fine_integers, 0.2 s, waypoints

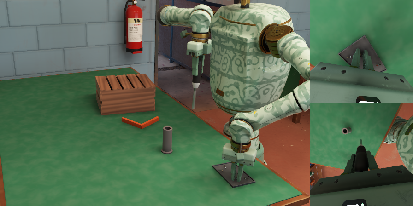R 363 130 343, 0 0 -100, -87 -50 0, 31. L 340 404 15, 0 -1 -100, 63 -78 0, 11. Base. Camera 1082 1272 741, -39 -84 -37, -91 42 2
36291,12974,34259,-27187,15733,19,3123,33968,40417,1504,29603,10399,-65,1051,0,0,0

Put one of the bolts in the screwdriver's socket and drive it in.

36297,13008,34324,-27189,15733,17,24,33928,40471,1455,29608,10408,-76,1055,-1,0,0
